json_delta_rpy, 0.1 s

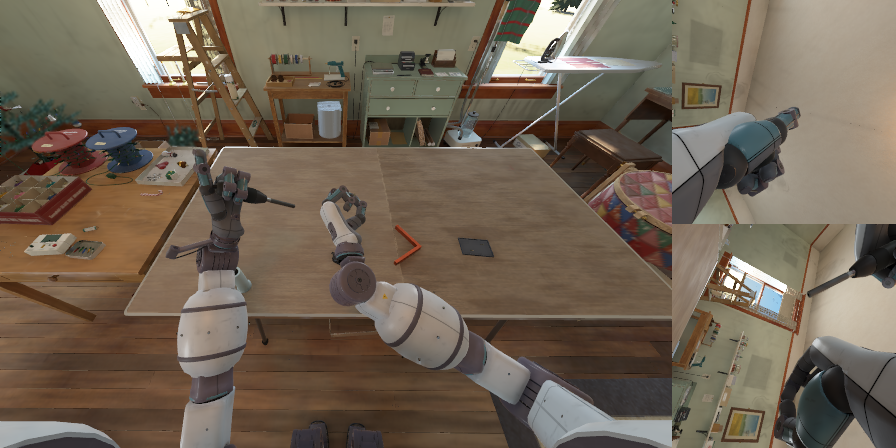R 615 -53 1074, 85 -53 2, 49 79 38, 0, tips 25 50 132, 28 66 134, 9 54 83. L 496 181 1218, -29 -64 71, -91 -4 -41, 0, tips 87 -116 98, 31 -47 93, 7 -45 86. Base. Head 0 50. Camera 161 0 1492, 64 0 -77, 0 -100 0

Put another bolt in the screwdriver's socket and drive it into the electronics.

{"right": {"position": {"x": -0.1, "y": 10.6, "z": -4.2}, "rotation": {"roll": -3.6, "pitch": -0.2, "yaw": 2.0}}}
